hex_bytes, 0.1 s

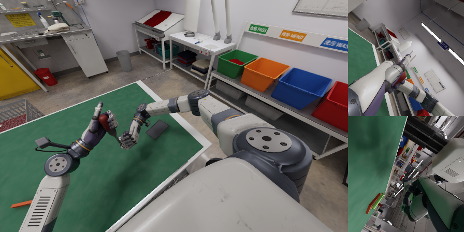R -275 529 277, -84 19 -50, 52 3 -86, 0, tips 18 40 106, 19 53 107, 7 45 62, -10 43 56, -22 41 51. L -215 342 297, 93 -16 32, 32 1 -95, 0, tips 67 -95 78, 21 -43 85, 5 -38 79, -11 -35 74, -30 -50 79. Base. Head -39 48. Camera 674, 0 75 67, 100 0 0

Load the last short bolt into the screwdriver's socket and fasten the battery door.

800800800800800800FFF8008008008008008008008008008008008008008008008008008007F17FB801FFF800800800800800800800800800800800800800800800800800800800800
